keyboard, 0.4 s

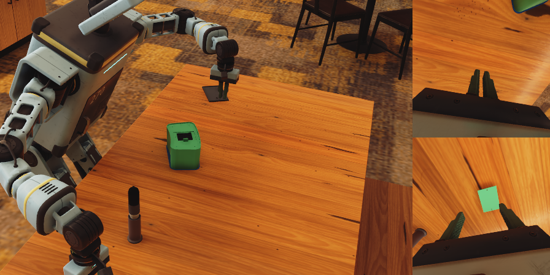R -236 1053 867, 1 100 0, -53 0 -85, 78. L 129 1011 1865, 0 100 0, -95 0 31, 9. Base. Camera 1923, 3 55 84, 100 -6 0

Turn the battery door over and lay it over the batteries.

R> a21 f49 s28 q2 x3
